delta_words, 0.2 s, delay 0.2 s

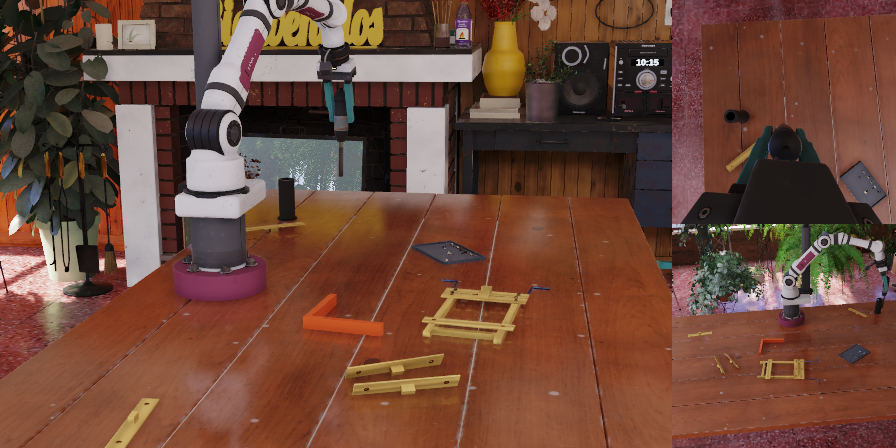R 9 258 2191, 9 95 31, 94 2 -35, 33. Camera 514, 0 23 97, 100 1 0

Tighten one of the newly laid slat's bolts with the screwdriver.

R right 64 down 7 near 49 cw 8 close 32
